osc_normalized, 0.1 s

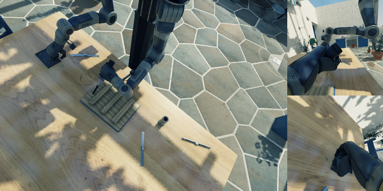R 450 -247 61, -6 -7 -100, 98 -18 -5, 2, tips 18 34 106, 18 60 108, 6 43 74, -10 40 66, -21 39 60. L 303 30 122, -42 -64 -64, -29 77 -57, 0, tips 36 -63 103, 20 -36 70, 6 -34 70, -9 -30 66, -21 -29 64. Base. Camera 665 458 907, -42 -15 -89, -63 76 17

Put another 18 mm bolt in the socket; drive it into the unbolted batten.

[0.003, -0.009, -0.008, -0.024, -0.016, -0.141, 0.95, 0.000, 0.000, 0.000, 0.000, 0.000, 0.000, 0.000, 0.000, 0.000, 0.000, 0.000, 0.000, 0.000, 0.000, 0.000, -0.071, -0.076, -0.081, 0.066, -0.099, -0.093, 1.00, 0.000, 0.000, 0.000, 0.000, 0.000, 0.000, 0.000, 0.000, 0.000, 0.000, 0.000, 0.000, 0.000, 0.000, 0.000, 0.000, 0.000, 0.000]
